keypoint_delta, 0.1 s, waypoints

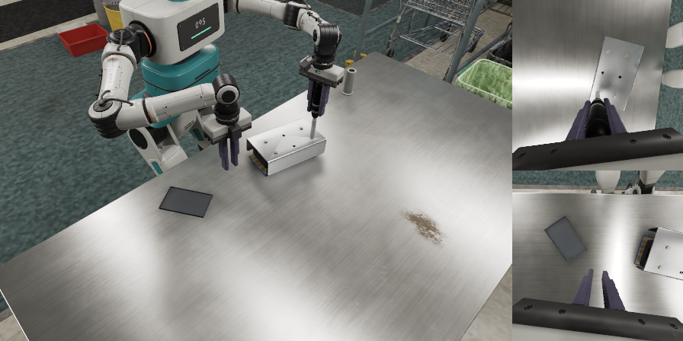R -69 833 874, 0 100 0, 81 0 59, 21. L 206 789 1086, 0 100 0, -80 0 60, 31. Base. Camera 1745, 1 70 71, 100 -1 0

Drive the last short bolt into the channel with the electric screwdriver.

R500500500500501500501500499 L500504500514500490488500510 B500500500
